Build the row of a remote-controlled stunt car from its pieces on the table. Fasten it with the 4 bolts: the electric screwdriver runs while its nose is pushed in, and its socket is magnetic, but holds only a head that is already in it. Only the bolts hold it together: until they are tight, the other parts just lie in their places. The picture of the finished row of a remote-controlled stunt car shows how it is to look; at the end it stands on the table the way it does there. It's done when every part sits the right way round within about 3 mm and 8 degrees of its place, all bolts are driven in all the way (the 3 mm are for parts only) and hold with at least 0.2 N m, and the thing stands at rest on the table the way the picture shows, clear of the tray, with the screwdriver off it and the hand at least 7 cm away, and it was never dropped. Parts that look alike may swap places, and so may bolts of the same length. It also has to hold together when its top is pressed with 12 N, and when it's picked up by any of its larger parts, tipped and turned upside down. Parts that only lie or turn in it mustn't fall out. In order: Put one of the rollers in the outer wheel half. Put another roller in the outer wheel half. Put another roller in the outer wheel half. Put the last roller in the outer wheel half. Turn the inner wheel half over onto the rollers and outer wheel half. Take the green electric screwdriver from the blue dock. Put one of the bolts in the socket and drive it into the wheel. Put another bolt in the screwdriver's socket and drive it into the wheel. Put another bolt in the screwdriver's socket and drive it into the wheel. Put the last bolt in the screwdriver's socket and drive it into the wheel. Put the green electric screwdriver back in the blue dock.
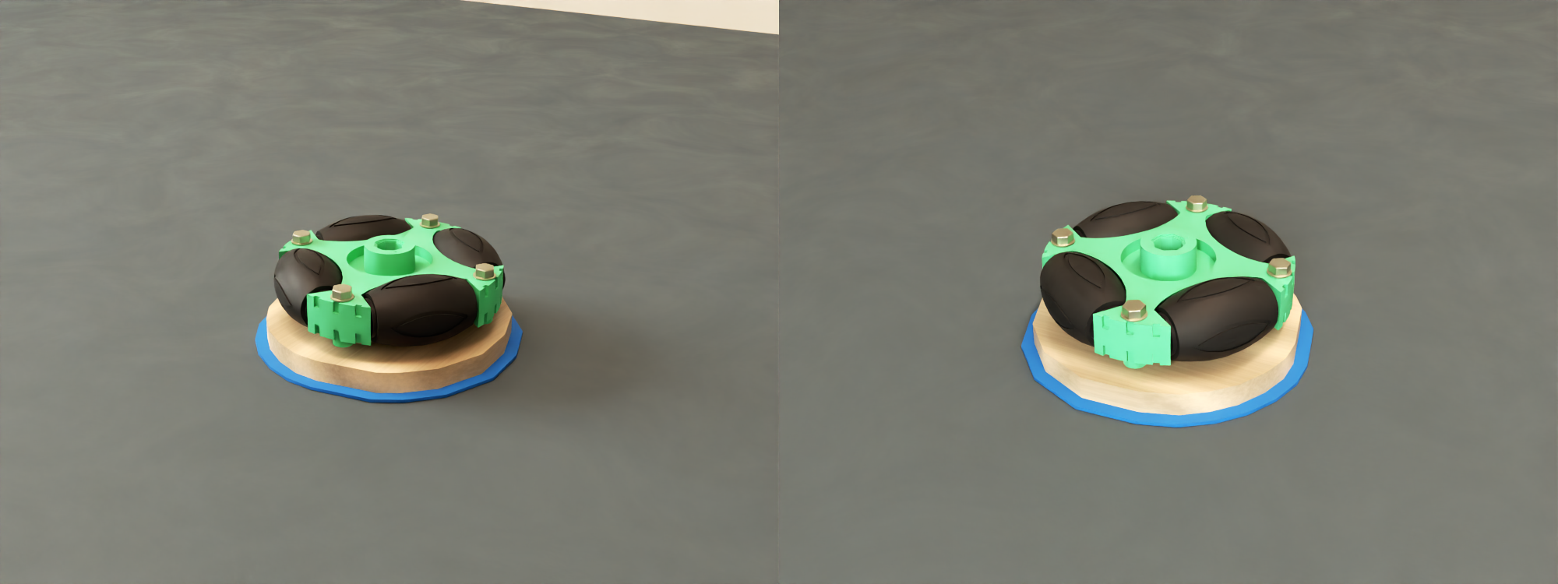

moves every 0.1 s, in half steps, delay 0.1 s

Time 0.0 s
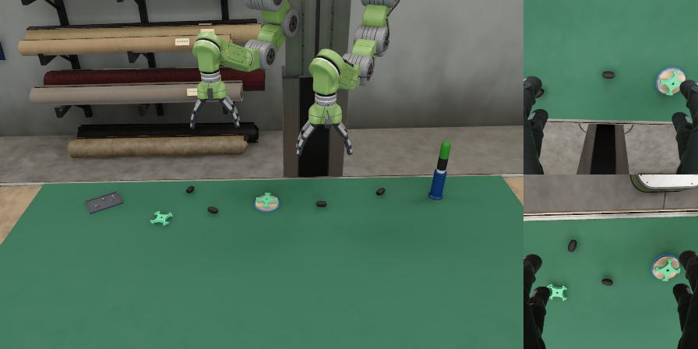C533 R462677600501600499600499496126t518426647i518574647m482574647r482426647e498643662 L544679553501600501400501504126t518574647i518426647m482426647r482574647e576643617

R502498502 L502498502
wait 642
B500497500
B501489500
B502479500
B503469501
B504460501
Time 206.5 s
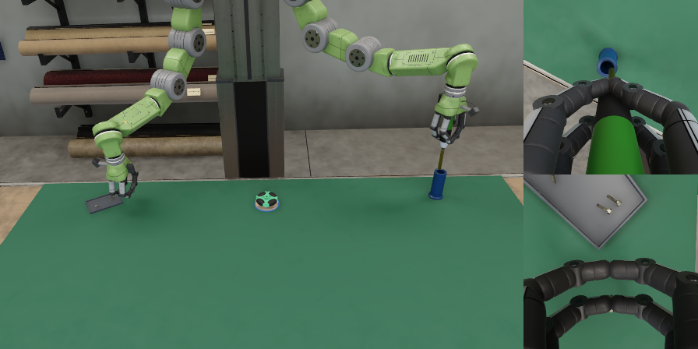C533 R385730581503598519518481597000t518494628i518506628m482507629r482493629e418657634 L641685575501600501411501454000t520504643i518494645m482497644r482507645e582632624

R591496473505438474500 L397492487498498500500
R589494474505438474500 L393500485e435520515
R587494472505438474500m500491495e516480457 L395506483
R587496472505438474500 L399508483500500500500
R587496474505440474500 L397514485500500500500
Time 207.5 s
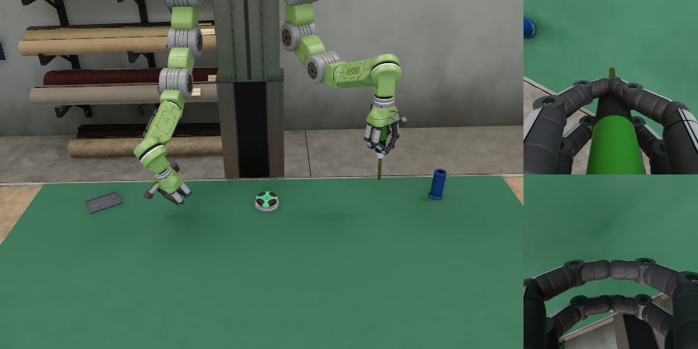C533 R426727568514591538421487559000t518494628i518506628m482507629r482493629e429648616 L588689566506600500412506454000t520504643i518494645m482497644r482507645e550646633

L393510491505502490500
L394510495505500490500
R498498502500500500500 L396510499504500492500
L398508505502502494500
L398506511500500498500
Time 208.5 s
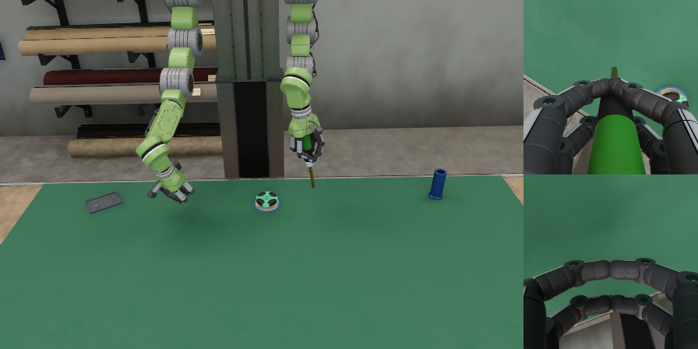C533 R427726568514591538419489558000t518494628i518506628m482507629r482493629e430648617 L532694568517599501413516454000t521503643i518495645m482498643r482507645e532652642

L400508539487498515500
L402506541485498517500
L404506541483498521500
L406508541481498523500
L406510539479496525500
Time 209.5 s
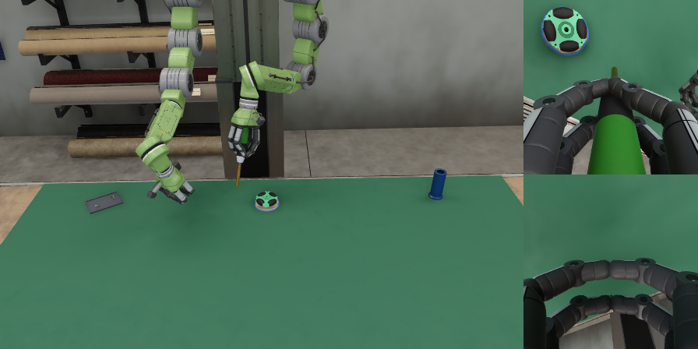C533 R427726568515591538419489558000t518494628i518506628m482507629r482493629e430648617 L479700586481592467419466452000t521503643i518495645m482498643r482507645e537665666

L406516533460492550500
L411518528462492550500
L419516520466494548500
L440512511478496533500i500543465
L464510504489500519500
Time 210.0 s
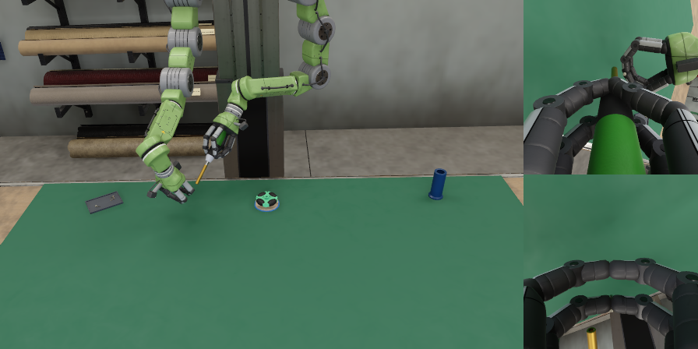C533 R427726568515591538419489558000t518494628i518506628m482507629r482493629e429648617 L453704593453562438445424465000t521503643i518495645m482498643r482507645e549667672

L484504499494500508500
hold
hold
hold
hold
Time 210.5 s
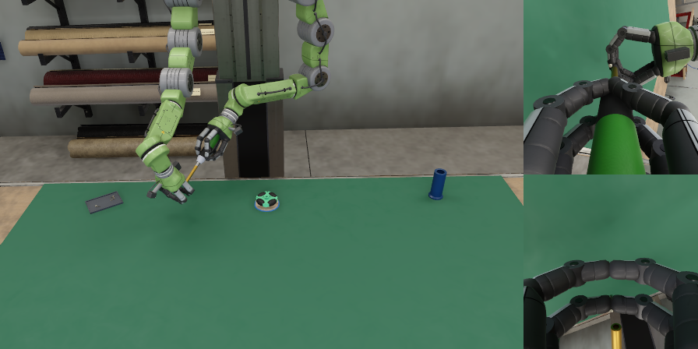C533 R427726568515591538419489558000t518494628i518506628m482507629r482493629e429648617 L448706593448555435452418469000t521503643i518495645m482498643r482507645e549668671

hold
hold
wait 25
L502498502498502498500
R500494498 L502498502494506492500
R500490496 L502498502494508490500
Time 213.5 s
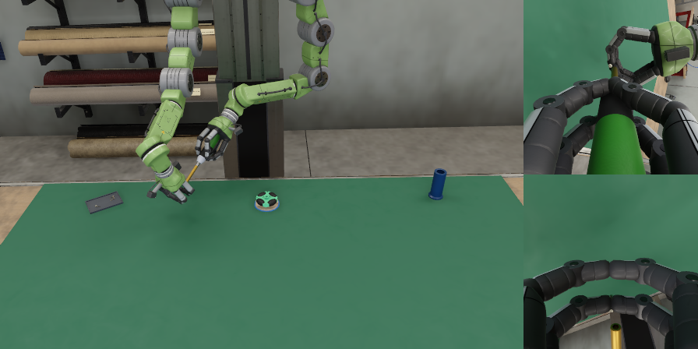C533 R427726568515591538419489558000t518494628i518506628m482507629r482493629e429648617 L448706593448555435451418471000t521503643i518495645m482498643r482507645e549668671

R500490496 L500498502496504494500
R500492498
hold
hold
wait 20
R502496506
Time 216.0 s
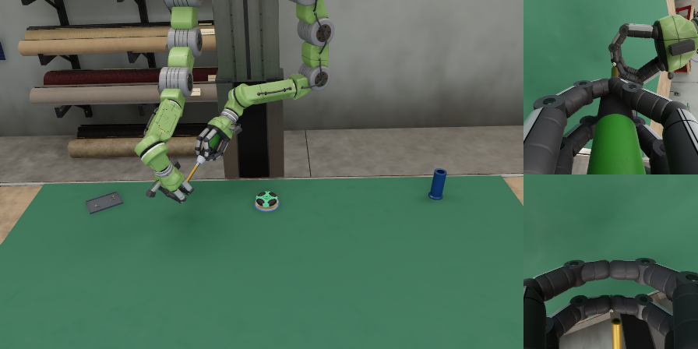C533 R426725567515591538419489558000t518494628i518506628m482507629r482493629e429647616 L448706592448555434447419474000t521503643i518495645m482498643r482507645e549668671

R502494510
R503492512
R503492516
R503492512
R502496508
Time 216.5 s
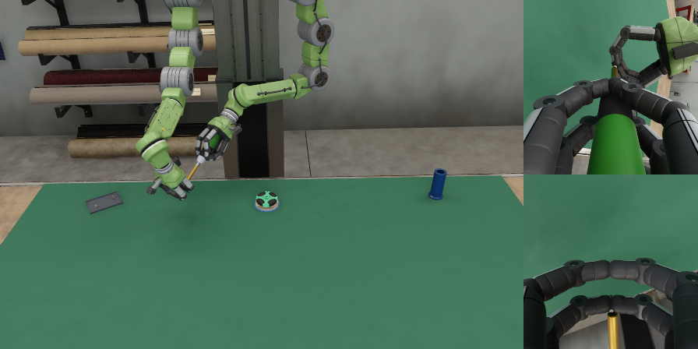C533 R427723570514591538419489558000t518494628i518506628m482507629r482493629e430648618 L448706593448555434447419474000t521503643i518495645m482498643r482507645e549668671

R502498504
R504500504
hold
R502498504
hold
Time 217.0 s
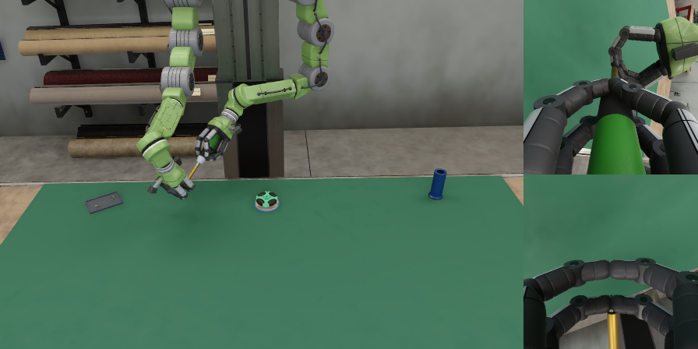C533 R427723570515591538419489558000t518494628i518506628m482507629r482493629e430648619 L448706592448555434447419474000t521503643i518495645m482498643r482507645e549668671

hold
R500498502494500504500
R502496502488498507500
R502494502486498509500
R502494502484496509500
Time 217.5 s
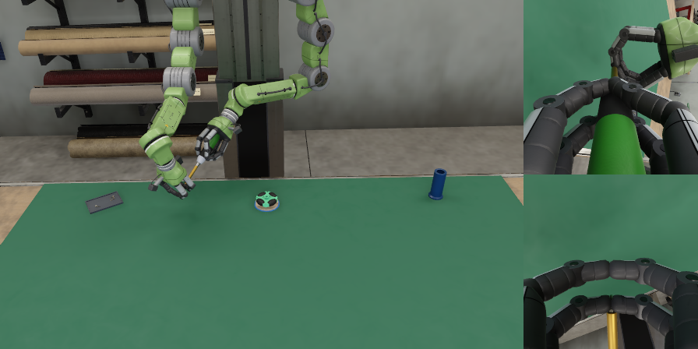C533 R427723570511594533419489558000t518494628i518506628m482507629r482493629e431650622 L448706592448555434447419474000t521503643i518495645m482498643r482507645e549668671

R502494502485496511500
R502492502486498509500
R502494502492498504500
R500496502496500502500
R500500502
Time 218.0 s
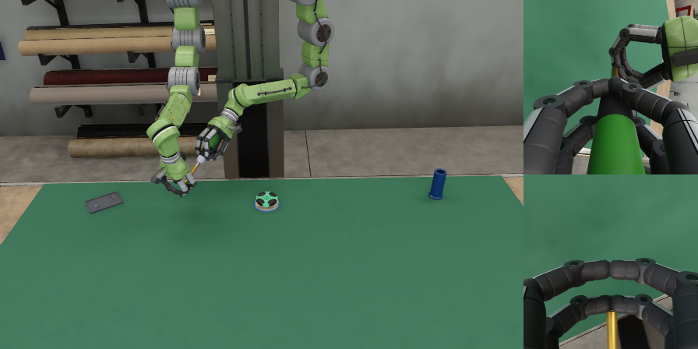C533 R427722570504597523418490557000t518494628i518506628m482507629r482493629e433653630 L448706593448555434447419474000t521503643i518495645m482498643r482507645e549668671

hold
R498502498
R496502496
R494504494
R492506490
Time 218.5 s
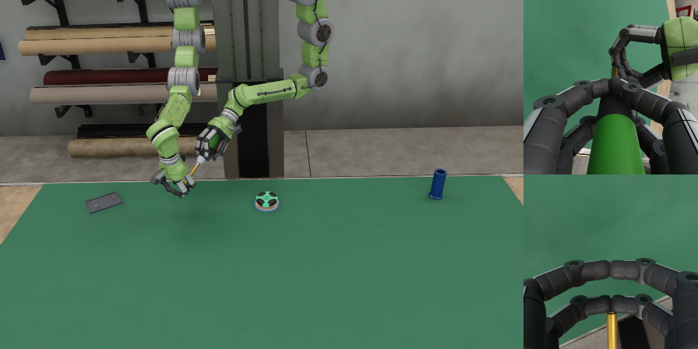C533 R427722569504597523419490557000t518494628i518506628m482507629r482493629e433653630 L448706592448555434447419474000t521503643i518495645m482498643r482507645e548668671

R492506490m500491495 L502498504
R494506494t500505498r500508496
Rt500506497i500491496m500491495r500509495
Rm500490495r500510495
Ri500490495
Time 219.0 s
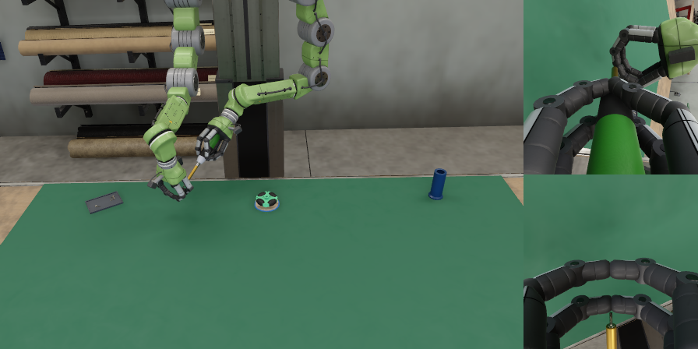C533 R425724567504597523419490557000t518494629i518506628m482506629r482494629e432653627 L448706593448555434447419474000t521503643i518495645m482498643r482507645e549668671

Rr500510494
Rt500507497
Rm500490494r500511494
Rt500507496
Ri500489494m500489494
Rm500489493r500511493
hold
Rt500507496
hold
hold
Rm500488493
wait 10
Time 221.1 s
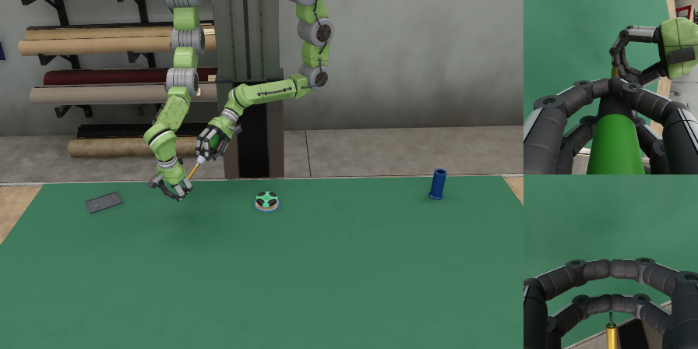C533 R425724567504597523419490557000t518495630i518506629m482506630r482494630e432653627 L448706593448555434447419474000t521503643i518495645m482498643r482507645e549668671

hold
hold
hold
hold
hold
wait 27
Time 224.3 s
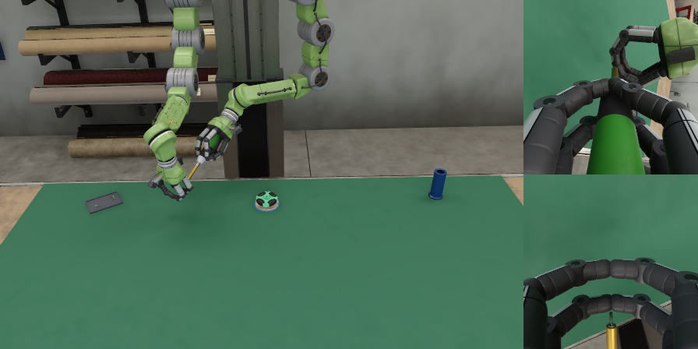C533 R425724567504597523419490557000t518495630i518506629m482506630r482494630e432653627 L448706593448555434447419474000t521503643i518495645m482498643r482507645e549668671

hold
hold
hold
hold
hold
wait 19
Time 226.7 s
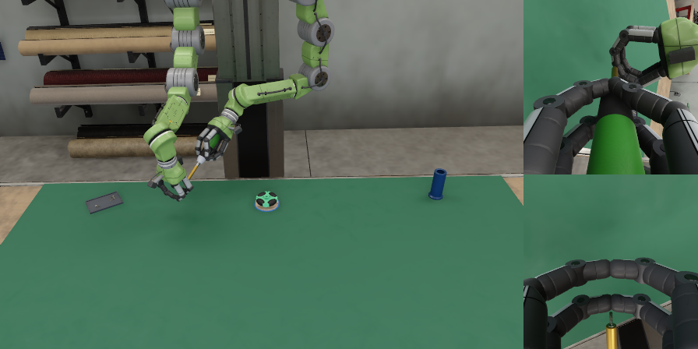C533 R425724567504597523419490557000t518495630i518506629m482506630r482494630e432653627 L448706593448555434447419474000t521503643i518495645m482498643r482507645e549668671

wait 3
R494500500500502500500t500506496i500491494m500490493r500510493 L508494502502500500500
R484504501498506502500t500503499i500495498m500495497r500505497 L518490503506498498500
R462506506496514506500t500495501i500505501m500504500r500495500 L538488496514494493500
R439508515492524508500t500492501i500507501m500507500r500492500 L561486485525490487500
R421510526491534510500t500494500r500493501 L579482476533488482500
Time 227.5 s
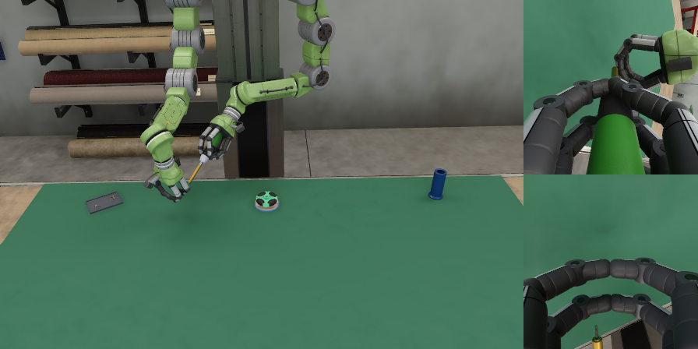C533 R421725567503598522422489561000t518494631i518506630m482506630r482494630e431653628 L453705592451559436446422469000t521503643i518495645m482498643r482507645e550667673

R414508532489538515500t500492500i500508501m500509501r500491501 L591480469539488478500
R408504537489540515500i500506500 L594480465543486476500
R404504537489540515500r500496500 L594482463545484476500
R402506537491540514500 L594486459543484476500
R404508537491540516500 L594488459543484476500
